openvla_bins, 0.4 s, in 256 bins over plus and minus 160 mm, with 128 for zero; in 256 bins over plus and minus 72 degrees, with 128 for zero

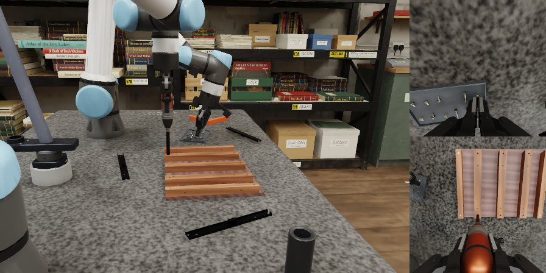R -112 -93 944, -1 96 29, 13 29 -95, 34. L -21 -21 1202, -29 92 26, -24 19 -95, 2. Camera 379, 1 -95 -30

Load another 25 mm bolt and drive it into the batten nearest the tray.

128 110 123 128 128 128 74 128 108 122 128 128 128 1
